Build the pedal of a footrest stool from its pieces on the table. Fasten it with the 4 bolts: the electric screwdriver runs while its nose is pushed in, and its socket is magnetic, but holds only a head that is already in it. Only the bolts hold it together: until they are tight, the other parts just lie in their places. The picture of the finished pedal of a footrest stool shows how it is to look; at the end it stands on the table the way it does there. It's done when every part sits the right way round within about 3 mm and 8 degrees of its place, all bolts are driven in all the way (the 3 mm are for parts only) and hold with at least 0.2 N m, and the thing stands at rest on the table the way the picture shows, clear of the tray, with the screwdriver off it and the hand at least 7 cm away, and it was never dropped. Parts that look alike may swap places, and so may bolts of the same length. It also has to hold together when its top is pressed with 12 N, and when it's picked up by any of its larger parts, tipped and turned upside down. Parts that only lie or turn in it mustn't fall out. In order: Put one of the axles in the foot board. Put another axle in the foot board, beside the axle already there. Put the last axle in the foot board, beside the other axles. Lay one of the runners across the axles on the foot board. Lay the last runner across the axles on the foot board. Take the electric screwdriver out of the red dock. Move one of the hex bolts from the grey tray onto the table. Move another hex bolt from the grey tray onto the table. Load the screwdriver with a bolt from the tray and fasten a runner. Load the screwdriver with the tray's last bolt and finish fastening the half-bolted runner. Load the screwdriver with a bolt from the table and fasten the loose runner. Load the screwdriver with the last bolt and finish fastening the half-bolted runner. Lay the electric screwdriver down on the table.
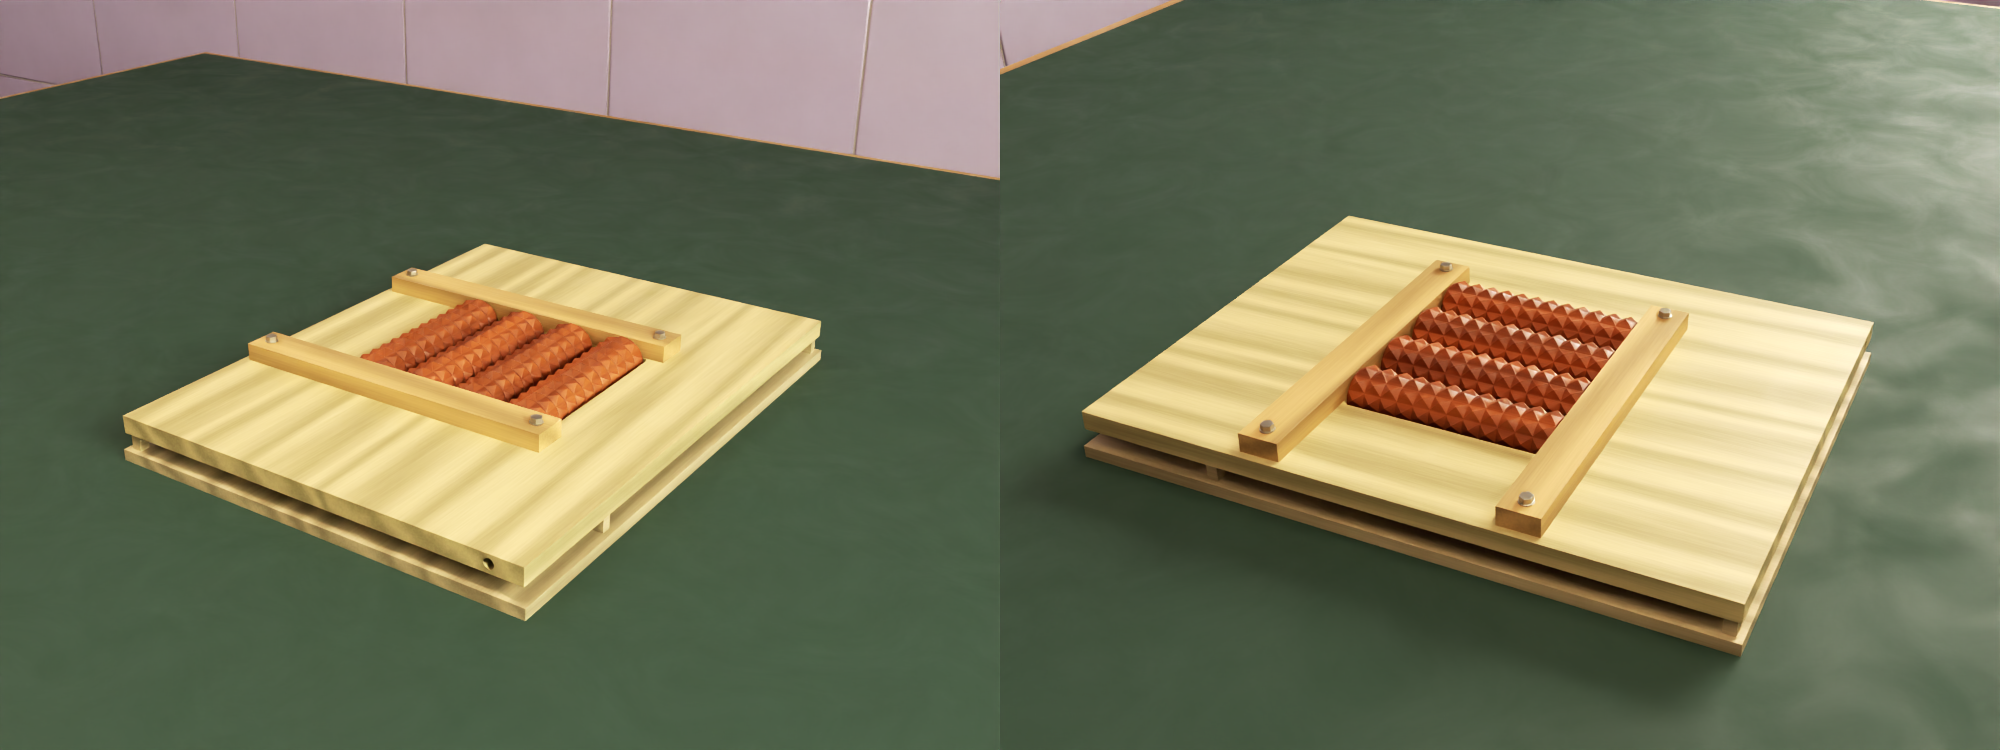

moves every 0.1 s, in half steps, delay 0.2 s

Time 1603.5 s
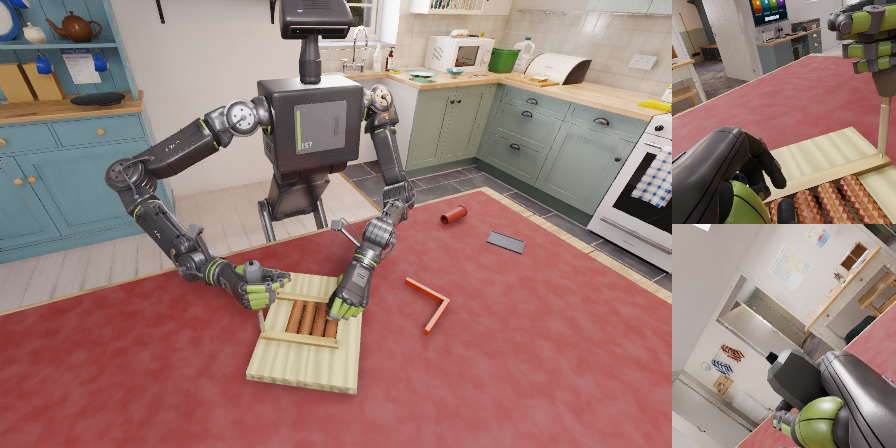C536 R477617363598493519518491402000t515551623i516560624m506543578r490538574l478536571e375597425 L500651368450586485508521597003t517466607i518440608m507457575r490460566l479461559e555630468

hold
hold
hold
hold
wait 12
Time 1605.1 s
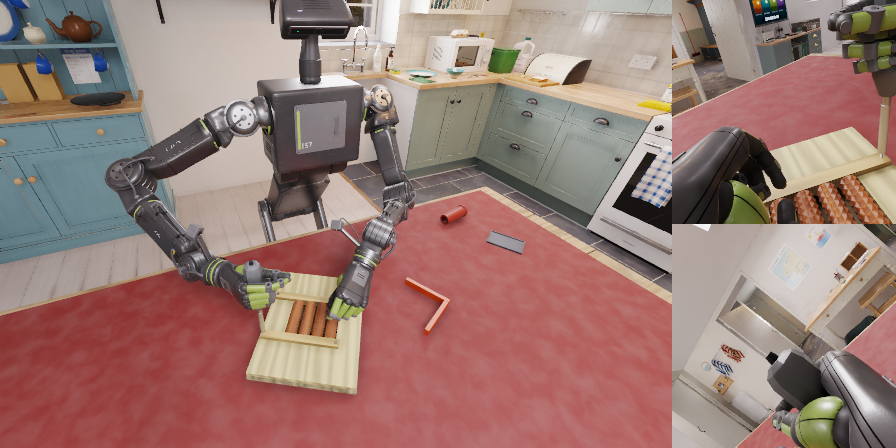C536 R477617363598493519518491402000t515551623i516560624m506543578r490538574l478536571e375597425 L500651368450586485508521597003t517466607i518440608m507457575r490460566l479461559e555630468

hold
R498498502
R498500502
R498502502
hold
R498502502
R500496502499500504500
R498496502497500504500
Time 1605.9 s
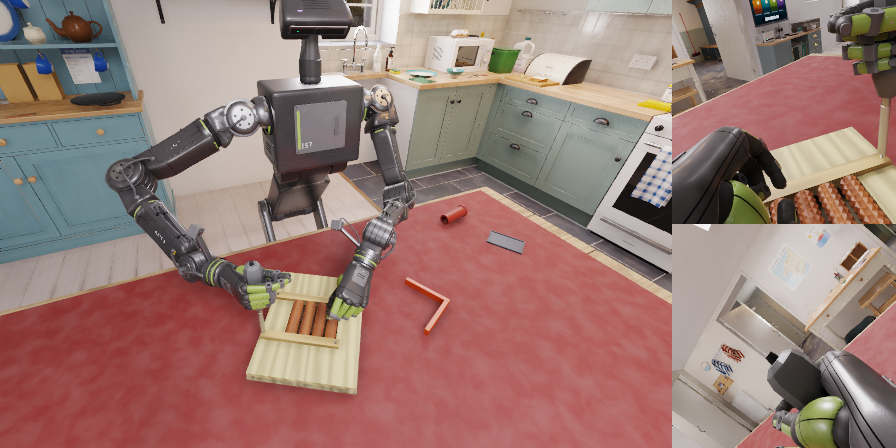C536 R477617363598493519518491402000t515551623i516560624m506543578r490538574l478536571e375597425 L500651368450586485508521597003t517466607i518440608m507457575r490460566l479461559e555630468

hold
hold
hold
hold
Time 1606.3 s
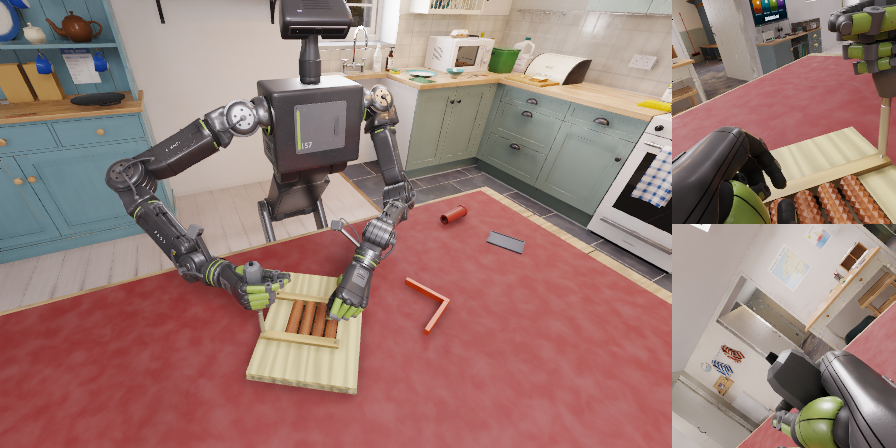C536 R477617363598492519518491402000t515551623i516560624m506543578r490538574l478536571e375598425 L500651368450586485508521597003t517466607i518440608m507457575r490460566l479461559e555630468

hold
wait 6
R500496502497500505500
hold
hold
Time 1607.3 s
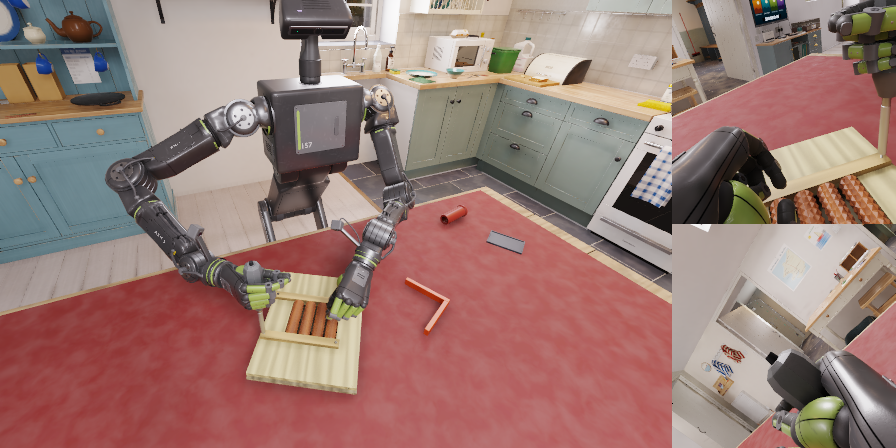C536 R477617363598492519518491402000t515551623i516560624m506543578r490538574l478536571e375598425 L500651368450586485508521597003t517466607i518440608m507457575r490460566l479461559e555630468

hold
hold
hold
hold
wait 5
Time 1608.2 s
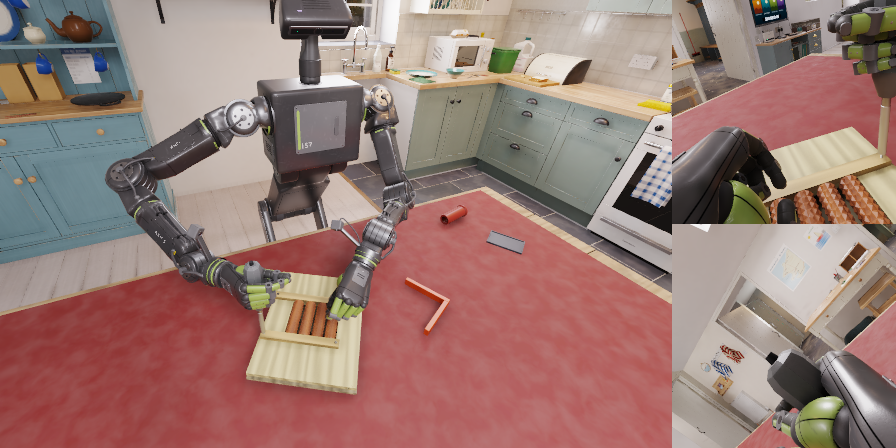C536 R477617363598493518518491402000t515551623i516560624m506543578r490538574l478536571e375598425 L500651368450586485508521597003t517466607i518440608m507457575r490460566l479461559e555630468

hold
hold
hold
hold
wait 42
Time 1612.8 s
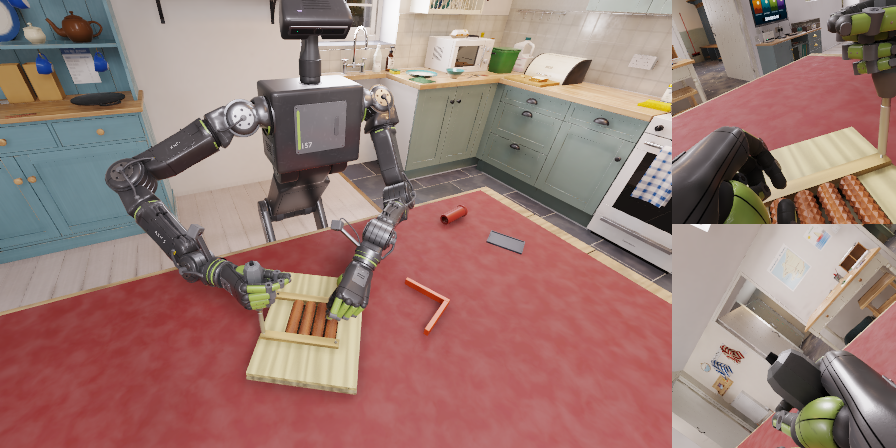C536 R477617363598492518518491402000t515551623i516560624m506543578r490538574l478536571e375598425 L500651368450586485508521597003t517466607i518440608m507457575r490460566l479461559e555630468

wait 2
R498494502496498507500
R498490502
R496486501495500507500
R492490498
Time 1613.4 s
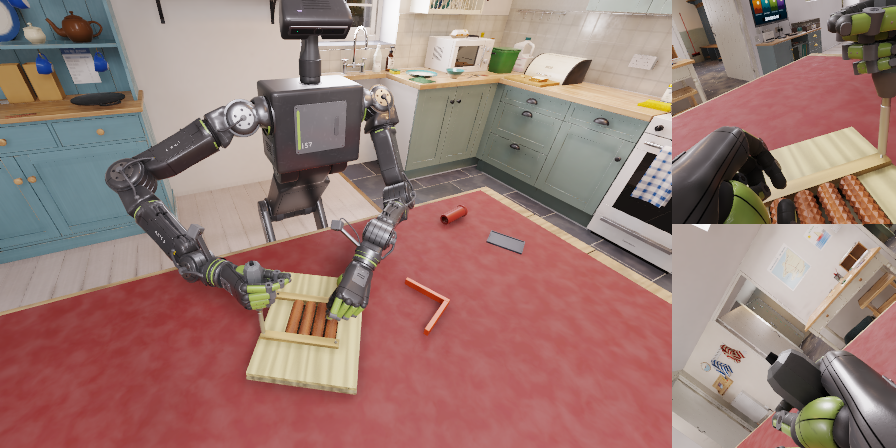C536 R477617363598493519518491402000t515551623i516560624m506543578r490538574l478536571e375597425 L500651368450586485508521597003t517466607i518440608m507457575r490460566l479461559e555630468

R491496496
hold
R494500499
R496502501
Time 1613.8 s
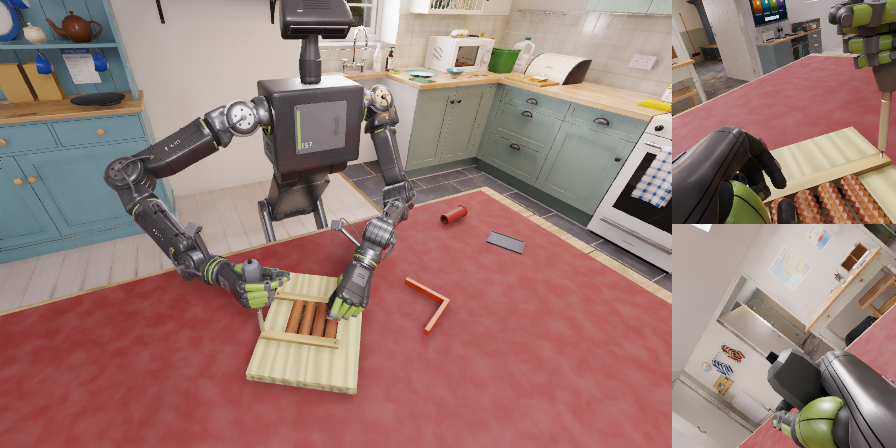C536 R477615363598493519518491402000t515551623i516560624m506543578r490538574l478536571e375596425 L500651368450586485508521597003t517466607i518440608m507457575r490460566l479461559e555630468

R495502503
R493500503
hold
R492500498
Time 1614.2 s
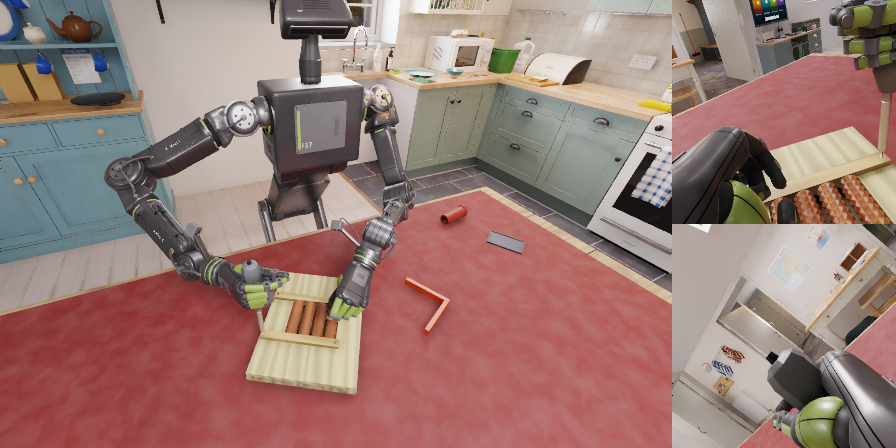C536 R477616363598492519518491402000t515551623i516560624m506543578r490538574l478536571e375597425 L500651368450586485508521597003t517466607i518440608m507457575r490460566l479461559e555630468

R493500496
R496500497
R498502498
hold
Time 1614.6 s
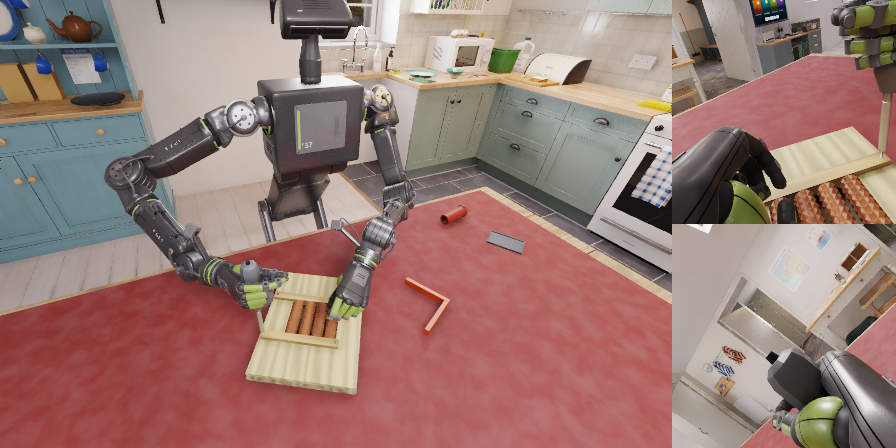C536 R476616363598491519518491402000t515551623i516560624m506543578r490538574l478536571e375597425 L500651368450586485508521597003t517466607i518440608m507457575r490460566l479461559e555630468

R498500500
hold
R496498501
R494498501
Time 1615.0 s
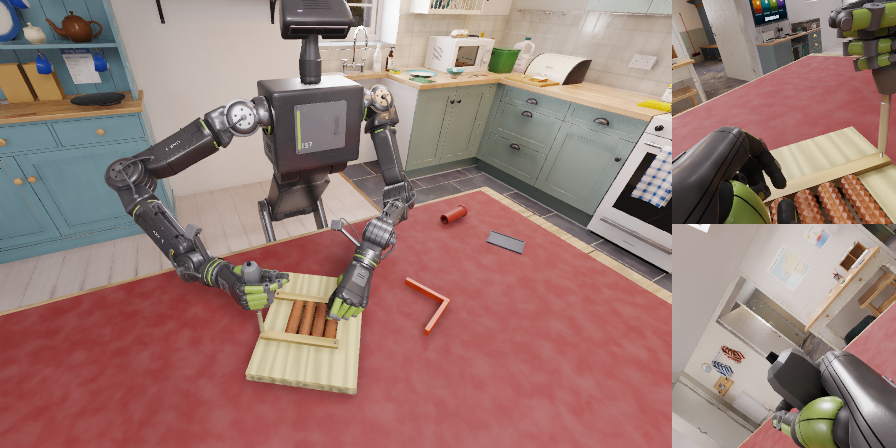C536 R477616362598492519518492402000t515551623i516560624m506543578r490538574l478536571e375597425 L500651368450586485508521597003t517466607i518440608m507457575r490460566l479461559e555630468

hold
R494500501
hold
hold
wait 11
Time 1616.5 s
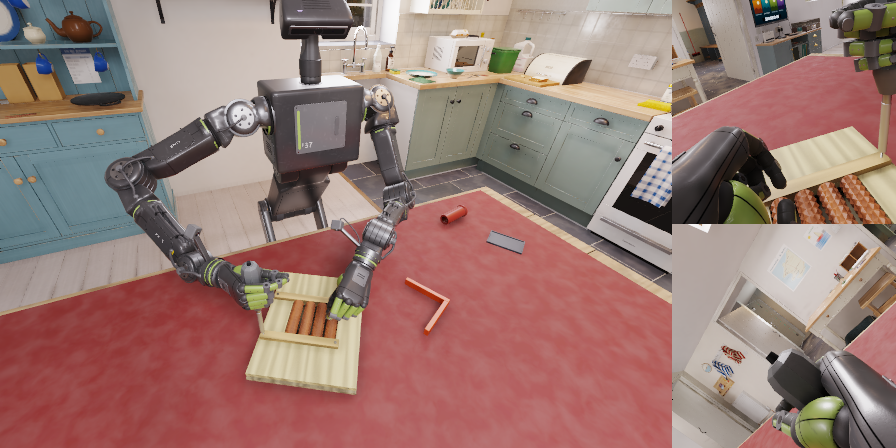C536 R477616363598492519518492402000t515551623i516560624m506543578r490538574l478536571e375597425 L500651368450586485508521597003t517466607i518440608m507457575r490460566l479461559e555630468

hold
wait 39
R496494499
R496490499
R494490499
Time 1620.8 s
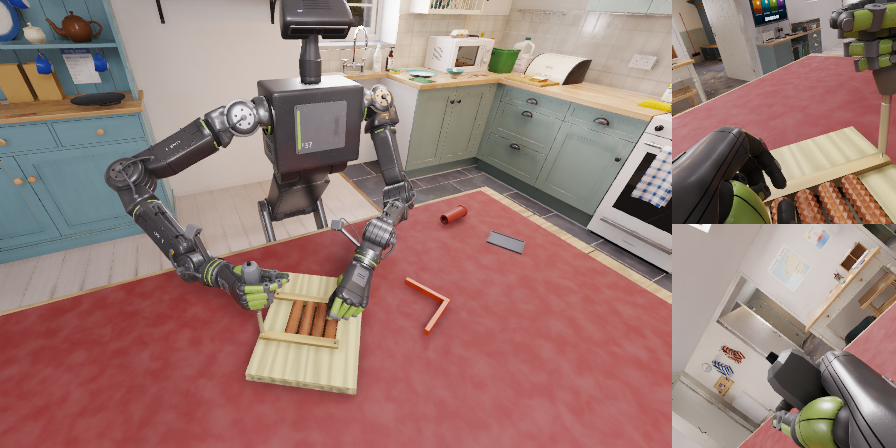C536 R477616363598492519518491402000t515551623i516560624m506543578r490538574l478536571e375597425 L500651368450586485508521597003t517466607i518440608m507457575r490460566l479461559e555630468

R492494498
R492496498
R494498499
R494500499
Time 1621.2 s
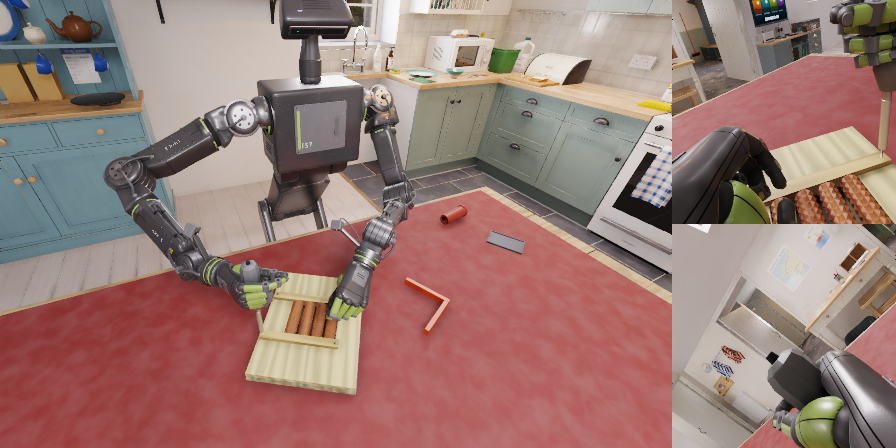C536 R476615362598492519518492402000t515551623i516560624m506543578r490538574l478536571e375596425 L500651368450586485508521597003t517466607i518440608m507457575r490460566l479461559e555630468

R494502501
R494502499
hold
R496502497
R498502500
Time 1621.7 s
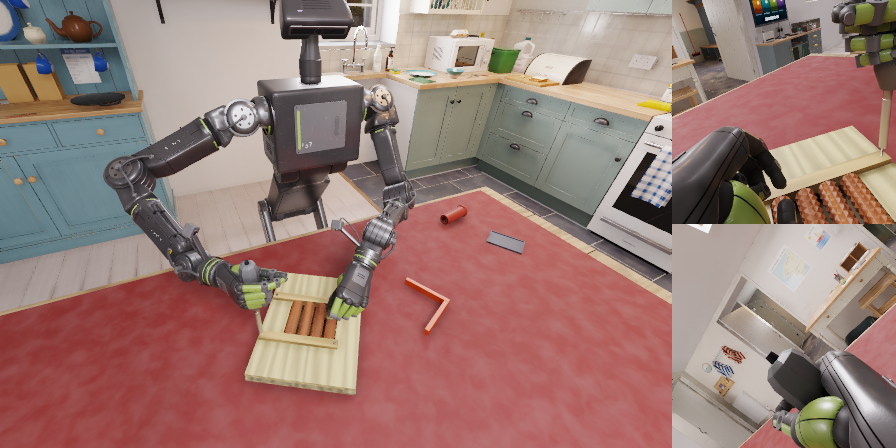C536 R476615362598492519518491402000t515551623i516560624m506543578r490538574l478536571e375596425 L500651368450586485508521597003t517466607i518440608m507457575r490460566l479461559e555630468

hold
R496504501t501515493
R495502503
R493502503
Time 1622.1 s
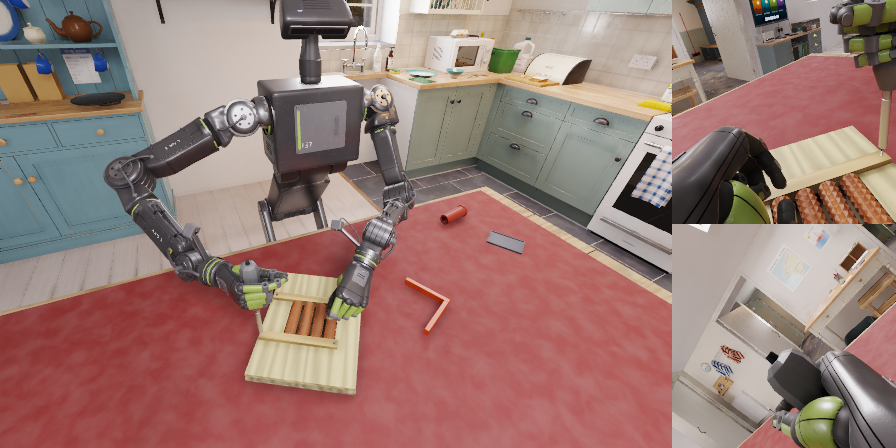C536 R476616362598492519518492402000t515551623i516560624m506543578r490538574l478536571e375596425 L500651368450586485508521597003t517466607i518440608m507457575r490460566l479461559e555630468

hold
R492500498
R494502499
R496502497
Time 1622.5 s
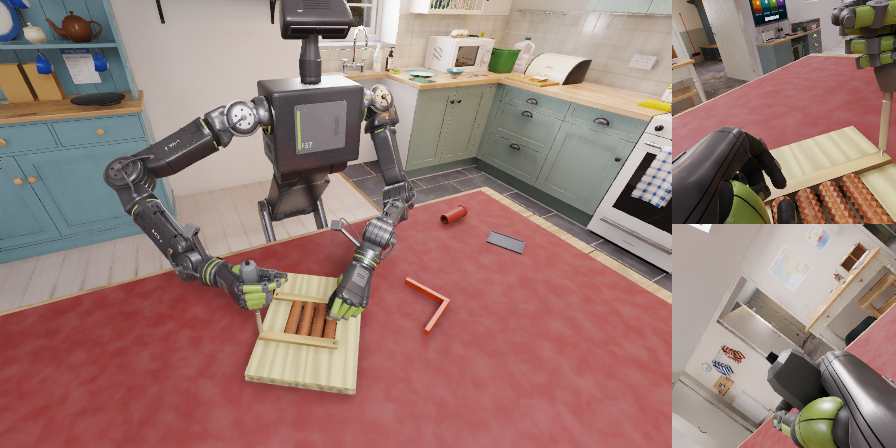C536 R476616362598492519518491402000t515551623i516561624m506543578r490538574l478536571e375596425 L500651368450586485508521597003t517466607i518440608m507457575r490460566l479461559e555630468

hold
hold
R496502499
hold
hold
